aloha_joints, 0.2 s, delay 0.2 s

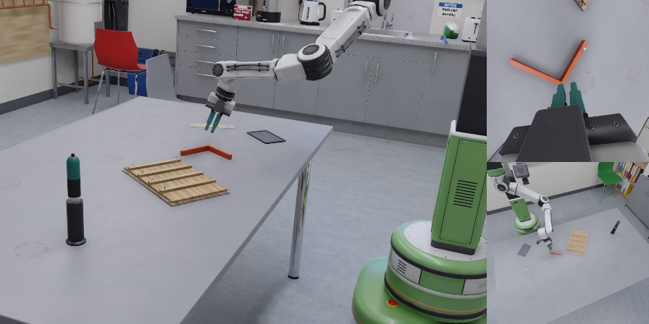R joints -77 60 98 84 -48 -64 -122, 814 225 91, 32 11 -94, 91 25 33, 12. Torso joints 542. Base. Camera 59 2062 682, 30 -89 -34, -94 -34 7
[-1.336, 1.039, 1.713, 1.474, -0.843, -1.119, -2.124, 0.13, 0.542, 0.000, 0.000, 0.000]

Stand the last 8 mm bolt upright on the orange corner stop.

[-1.247, 1.140, 1.839, 1.600, -0.806, -1.233, -1.985, 0.13, 0.540, 0.000, 0.000, 0.000]
